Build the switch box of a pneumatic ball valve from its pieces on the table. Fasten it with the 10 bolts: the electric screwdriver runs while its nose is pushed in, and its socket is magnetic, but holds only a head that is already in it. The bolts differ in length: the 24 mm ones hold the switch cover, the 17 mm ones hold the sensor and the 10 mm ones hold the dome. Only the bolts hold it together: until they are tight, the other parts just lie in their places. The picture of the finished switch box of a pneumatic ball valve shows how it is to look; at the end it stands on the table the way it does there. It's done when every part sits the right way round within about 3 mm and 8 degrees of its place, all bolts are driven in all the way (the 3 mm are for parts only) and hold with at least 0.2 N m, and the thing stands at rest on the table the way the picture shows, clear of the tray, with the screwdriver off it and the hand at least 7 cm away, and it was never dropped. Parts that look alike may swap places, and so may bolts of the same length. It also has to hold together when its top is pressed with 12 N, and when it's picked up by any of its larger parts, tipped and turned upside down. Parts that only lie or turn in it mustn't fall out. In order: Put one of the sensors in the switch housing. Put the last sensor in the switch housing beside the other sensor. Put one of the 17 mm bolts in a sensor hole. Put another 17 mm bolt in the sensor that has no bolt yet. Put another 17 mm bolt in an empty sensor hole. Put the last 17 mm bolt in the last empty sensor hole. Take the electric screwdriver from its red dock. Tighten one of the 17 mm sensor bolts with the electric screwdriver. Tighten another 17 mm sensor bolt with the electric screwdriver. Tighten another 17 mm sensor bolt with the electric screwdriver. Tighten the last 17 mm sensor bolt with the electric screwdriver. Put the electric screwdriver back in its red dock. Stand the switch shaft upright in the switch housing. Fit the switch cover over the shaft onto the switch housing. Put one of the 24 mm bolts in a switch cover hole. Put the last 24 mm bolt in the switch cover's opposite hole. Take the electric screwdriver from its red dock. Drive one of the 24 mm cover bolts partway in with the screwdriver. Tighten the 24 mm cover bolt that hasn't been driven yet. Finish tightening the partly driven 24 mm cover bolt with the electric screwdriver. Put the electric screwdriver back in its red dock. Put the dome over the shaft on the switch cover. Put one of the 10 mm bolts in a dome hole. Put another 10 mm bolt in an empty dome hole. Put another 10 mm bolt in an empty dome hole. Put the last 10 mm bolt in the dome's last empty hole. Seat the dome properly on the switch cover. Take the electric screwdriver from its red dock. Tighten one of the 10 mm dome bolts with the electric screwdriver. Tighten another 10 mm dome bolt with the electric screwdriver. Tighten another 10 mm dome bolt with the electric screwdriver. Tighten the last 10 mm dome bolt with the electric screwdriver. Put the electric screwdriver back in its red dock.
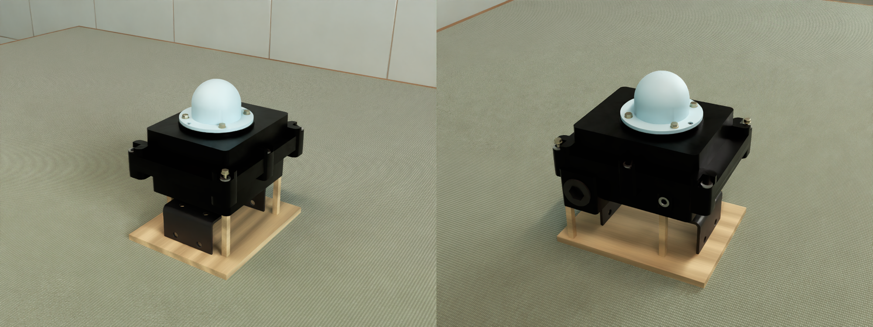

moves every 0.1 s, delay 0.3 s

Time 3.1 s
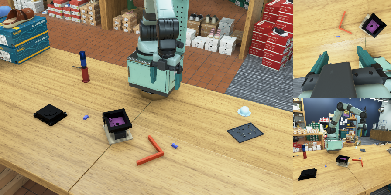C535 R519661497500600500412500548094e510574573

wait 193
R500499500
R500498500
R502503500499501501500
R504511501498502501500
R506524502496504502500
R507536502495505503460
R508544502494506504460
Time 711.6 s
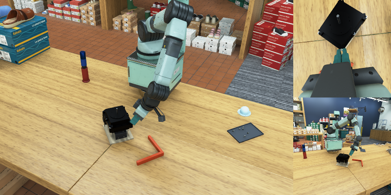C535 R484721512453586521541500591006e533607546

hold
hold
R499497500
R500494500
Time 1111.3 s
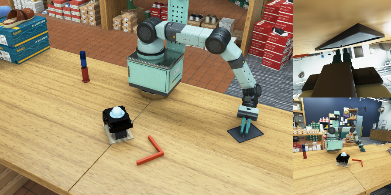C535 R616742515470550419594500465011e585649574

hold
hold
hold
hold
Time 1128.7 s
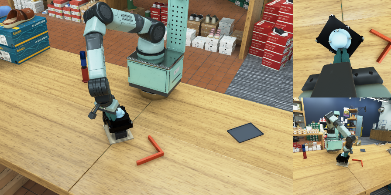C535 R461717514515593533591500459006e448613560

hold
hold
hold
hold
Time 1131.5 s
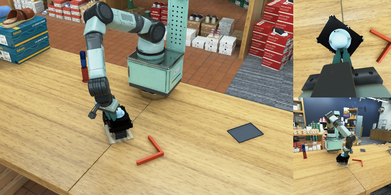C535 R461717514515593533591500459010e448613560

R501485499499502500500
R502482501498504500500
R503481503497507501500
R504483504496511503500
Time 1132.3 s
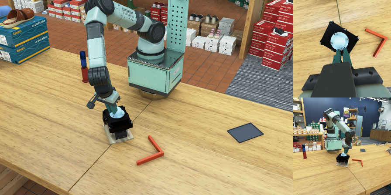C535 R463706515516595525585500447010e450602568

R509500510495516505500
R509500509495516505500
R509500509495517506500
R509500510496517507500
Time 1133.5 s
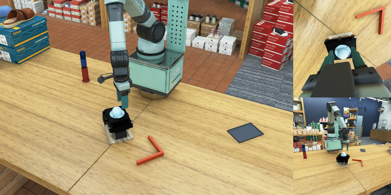C535 R472705526501600500536500407056e469582575

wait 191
R498501500
R496503499
R491507497
R486512495
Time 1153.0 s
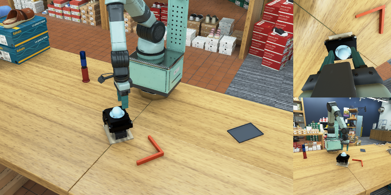C535 R472706526501600500535500406056e469582575

R486514496
R488513496500501501500
R492512497
R496510499500500500500
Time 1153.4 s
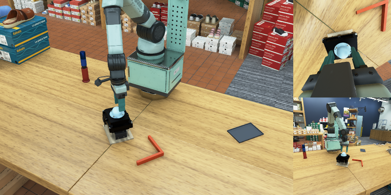C535 R467710524501600500535500406056e465585572

R499507500
R500504500
hold
R500501501
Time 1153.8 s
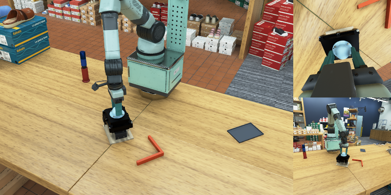C535 R465714523500600500535500406056e464588570

R500500501500500500460
R500500500500500500460
R500500500500500500460
R500500500500500500460
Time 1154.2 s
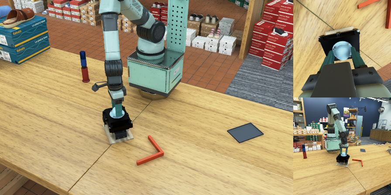C535 R465715524500600500535500406056e464589570

R499501501500500500490
R499501501500500500490
R499501501500500500490
hold
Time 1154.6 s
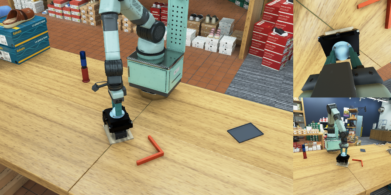C535 R465715523500600500535499406045e464589570

hold
hold
hold
hold
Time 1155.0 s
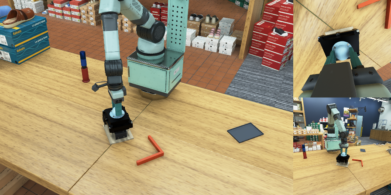C535 R465715523501600499535499406045e463589570

hold
hold
hold
hold
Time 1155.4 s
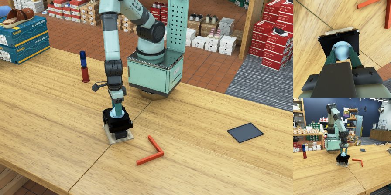C535 R465715523501600499535499406045e463589570

hold
hold
hold
R499500501
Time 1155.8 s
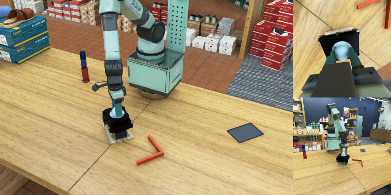C535 R465715523501600499535499406045e463589570

hold
R499498501501500501500
hold
R499497501
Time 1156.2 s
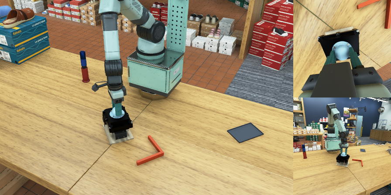C535 R465715523501600499535499406045e463589570

R500497500
hold
R499498500
hold
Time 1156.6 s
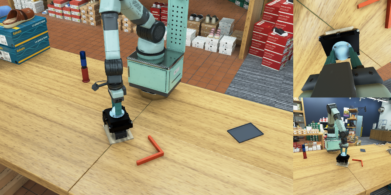C535 R465714523500600500535500406045e464588570

R500500500
R501501500
R501501500
R501501500
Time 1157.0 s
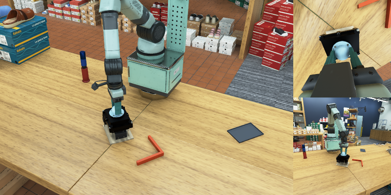C535 R465713524500600500535500406045e464588570

R500502500
hold
R500501500
R500502500
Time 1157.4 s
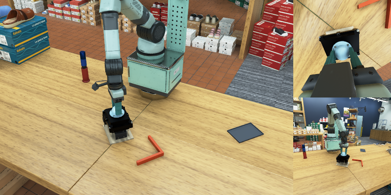C535 R465714524500600500535500406045e464588570

R500502500
R500502500
R500502500
hold
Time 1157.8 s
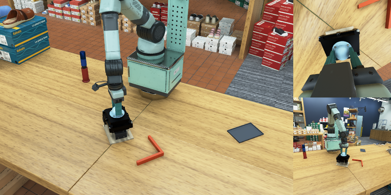C535 R465714523500600500535500406045e464588570

hold
R499502501500500500515
R499501501500500500511
R500501500
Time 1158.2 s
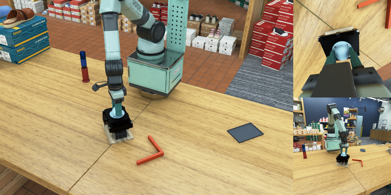C535 R465715523500600500535500406045e464588569

hold
R500499500
R500496500
R501492500
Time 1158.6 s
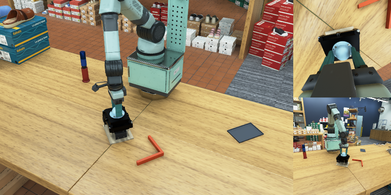C535 R465715523500600500535500406056e464589569

R505488501
R510485503
R515484505
R516484507
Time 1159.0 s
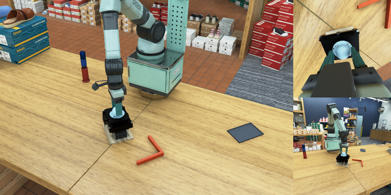C535 R466712524500600500535500406056e465587571

R513488505
R507493503
R503497501
hold
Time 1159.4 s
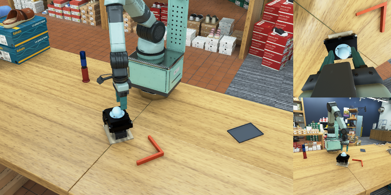C535 R472706526500600500535500406056e469581575

hold
hold
hold
hold
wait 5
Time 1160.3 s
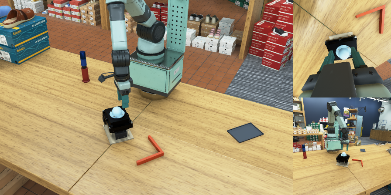C535 R473705526500600500535500406056e470581575

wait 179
R499501499
R496503498
R491507497
R487511495
R485514494
R487513495
R491512496
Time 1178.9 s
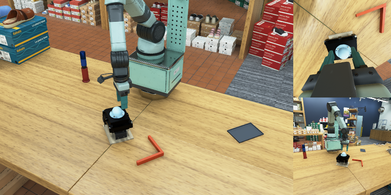C535 R471706525500600500535500406056e468582574

R495511498
R498508499
R500505500
R501503500
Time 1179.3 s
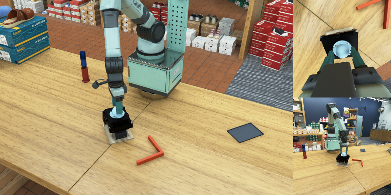C535 R465713523500600500535500406056e464588570

hold
hold
R499500501500500500460
R500500501500500500460
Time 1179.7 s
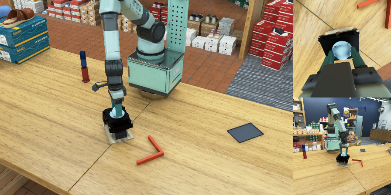C535 R465715523500600500535500406056e464589569

R500500500500500500460
R500500500500500500460
R500500500500500500490
R500500500500500500490
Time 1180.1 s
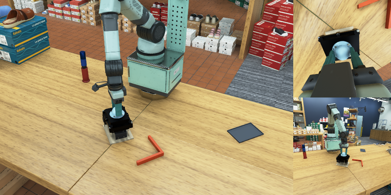C535 R465715523500600500535500406045e464589569

R500500500500500500490
hold
hold
hold
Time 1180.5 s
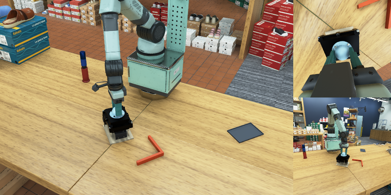C535 R465715523500600500535500406045e464589569

hold
hold
hold
hold
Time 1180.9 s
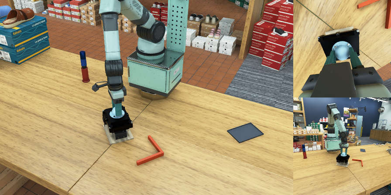C535 R465715523500600500535500406045e464589569

hold
hold
hold
hold
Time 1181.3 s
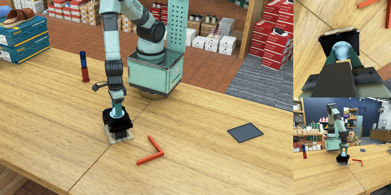C535 R465715523500600500535500406045e464589569

hold
hold
hold
hold
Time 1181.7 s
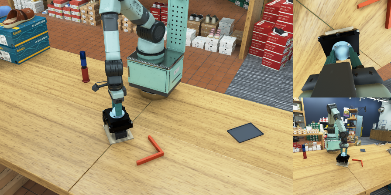C535 R465715523500600500535500406045e464589569

R500499500
R500498500
R500497500
R500497500
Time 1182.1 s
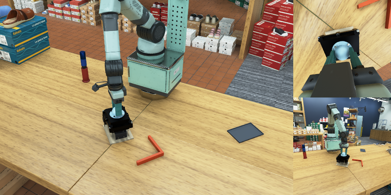C535 R465715523500600500535500406045e464588569

R500498500
R500498500
hold
R500500500
